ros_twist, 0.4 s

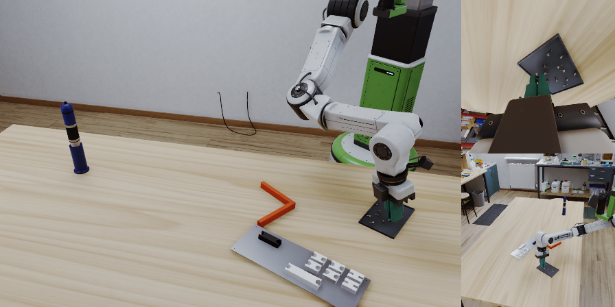R 682 457 42, -21 14 -97, -32 -94 -7, 6. Base. Camera 1517 776 721, -56 -64 -53, -75 66 0

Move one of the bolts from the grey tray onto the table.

twist: {linear: {x: -0.076, y: -0.009, z: 0.012}, angular: {x: 0.00, y: -0.25, z: 1.32}}
gripper: {position: 0.003}
cmd_vel: {linear: {x: 0.000, y: 0.000}, angular: {z: 0.000}}
